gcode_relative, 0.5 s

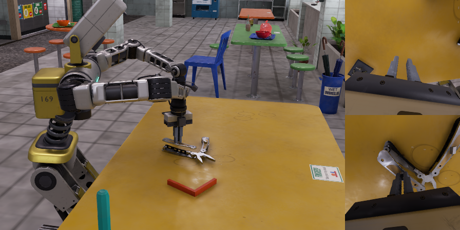R 437 2 76, 0 0 -100, 95 32 0, 7. L 459 280 102, 0 0 -100, -64 -77 0, 22. Base. Camera 294 -1547 747, 7 94 -34, 100 -7 1

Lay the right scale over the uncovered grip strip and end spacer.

T1 G91 G1 X-0.3 Y17.4 Z-23.7 A-0.3 B0.3 C1.8 S0.3
